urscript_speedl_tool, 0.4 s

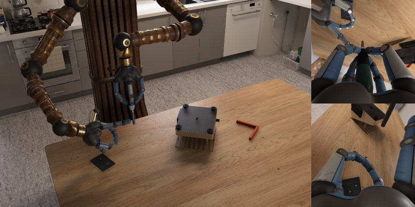R -228 933 1238, 82 48 32, 15 35 -92, 0, tips 0 -8 162, 141 0 162, 0 7 163, -137 0 165. L -146 740 1272, 6 99 -15, -18 16 97, 25, tips 0 22 178, 23 -1 178, 0 -23 178, -22 -1 178. Base. Camera 1832, -2 51 86, 100 4 0

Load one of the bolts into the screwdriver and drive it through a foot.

speedl(in_tool([0.080, -0.007, 0.029, 0.26, 0.55, -0.39]), a=5) # right
rq_move(255) # right
set_thumb([0.000, 0.000, 0.000]) # right
set_index([0.000, 0.000, 0.000]) # right
set_middle([0.000, 0.000, 0.000]) # right
set_ring([0.000, 0.000, 0.000]) # right
speedl(in_tool([0.000, 0.000, 0.000, 0.00, 0.00, 0.00]), a=5) # left
rq_move(241) # left
set_thumb([0.000, 0.000, 0.000]) # left
set_index([0.000, 0.000, 0.000]) # left
set_middle([0.000, 0.000, 0.000]) # left
set_ring([0.000, 0.000, 0.000]) # left
set_base([0.000, 0.000, 0.000])
